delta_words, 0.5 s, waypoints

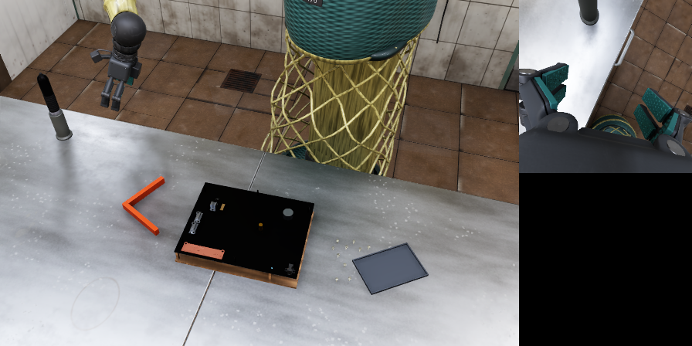R -415 890 1155, -34 94 5, 14 0 99, 112. Base. Camera 1762, 0 73 69, 100 0 0

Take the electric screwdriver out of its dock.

R right 19 near 48 ccw 4 open 1 B500500479
